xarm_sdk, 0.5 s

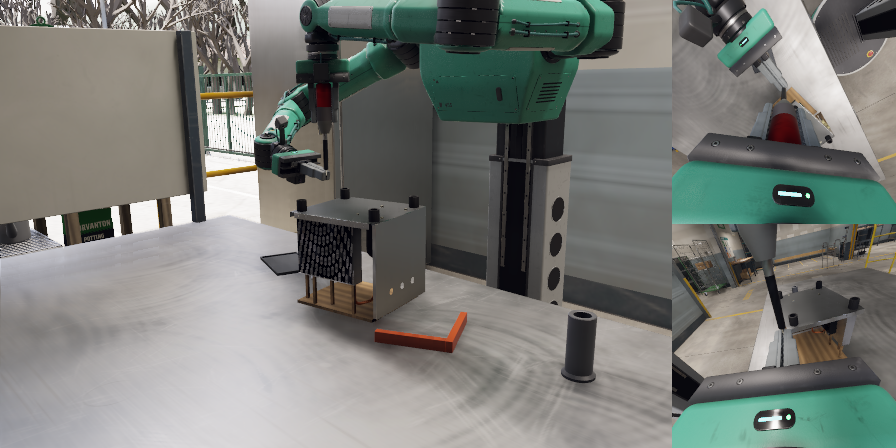R 477 -159 225, 0 98 -18, 100 0 0, 2. L 477 -148 353, 0 0 -100, -69 72 0, 34. Camera 1343 864 438, -64 -73 -24, -75 67 -3
right.set_servo_cartesian([477.2, -158.6, 225.4, -179.2, -79.8, 89.3])
right.set_gripper_position(12)
left.set_servo_cartesian([476.6, -148.2, 353.2, 179.9, 0.1, -136.2])
left.set_gripper_position(264)

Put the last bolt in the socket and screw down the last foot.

right.set_servo_cartesian([477.1, -157.8, 225.1, -181.6, -79.8, 91.7])
right.set_gripper_position(105)
left.set_servo_cartesian([476.6, -148.3, 352.7, 179.9, -0.1, -136.2])
left.set_gripper_position(187)
